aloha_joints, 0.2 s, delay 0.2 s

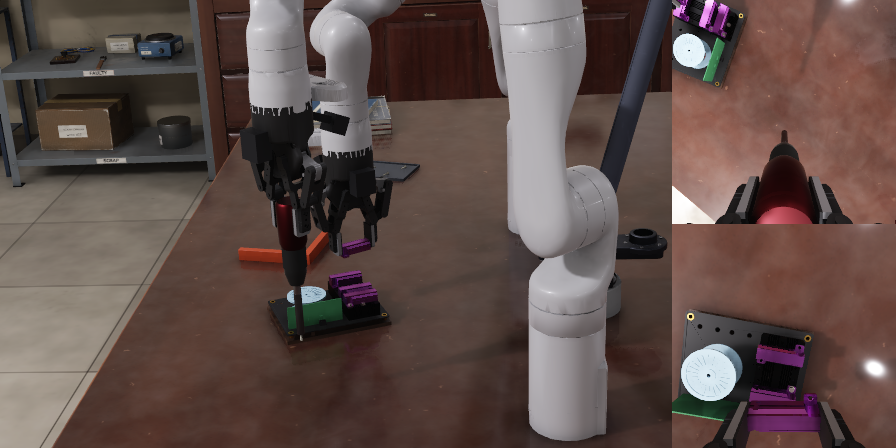R joints 71 33 34 105 -24 49 -82, 352 -5 882, 0 0 -100, -84 -55 0, 49. L joints 46 8 42 107 -6 66 -47, 399 269 1028, 0 -1 -100, -71 70 -1, 37. Camera 175 1571 1524, 12 -92 -36, -99 -10 -7
[0.804, 0.144, 0.729, 1.874, -0.109, 1.158, -0.821, 0.44, 1.237, 0.573, 0.589, 1.833, -0.413, 0.858, -1.437, 0.58]

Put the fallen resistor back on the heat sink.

[0.805, 0.143, 0.729, 1.872, -0.109, 1.161, -0.822, 0.00, 1.222, 0.651, 0.598, 1.841, -0.494, 0.803, -1.542, 0.46]
